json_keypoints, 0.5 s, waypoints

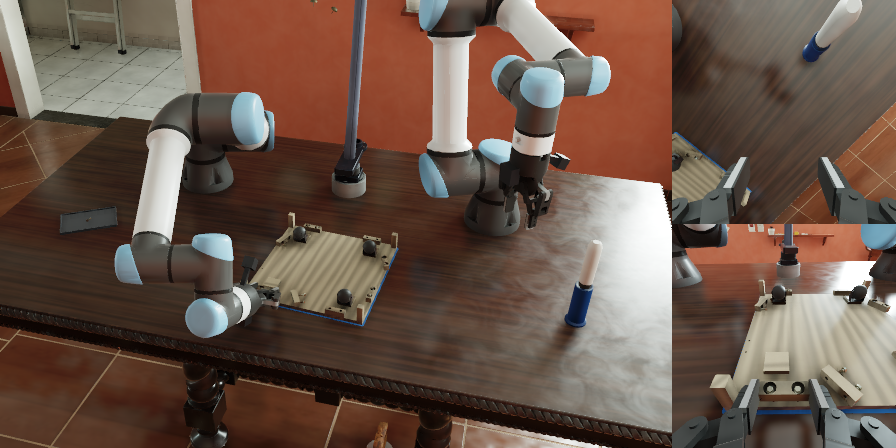R 564 -66 50, -89 8 -45, 9 100 0, 45. L 469 469 296, -1 0 -100, 77 64 0, 63. Camera 1724 401 1075, -80 -20 -56, -25 97 1
{"right": {"points": [670.6, -75.5, 103.5, 560.9, -99.0, 49.7, 566.5, -33.7, 49.7]}, "left": {"points": [470.1, 468.4, 415.7, 500.9, 495.2, 295.5, 437.3, 442.2, 295.9]}}

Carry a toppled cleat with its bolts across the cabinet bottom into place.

{"right": {"points": [670.3, -74.1, 100.9, 561.0, -92.3, 47.7, 565.4, -38.7, 47.4]}, "left": {"points": [470.1, 468.6, 415.6, 500.8, 495.3, 295.4, 437.3, 442.3, 295.9]}}
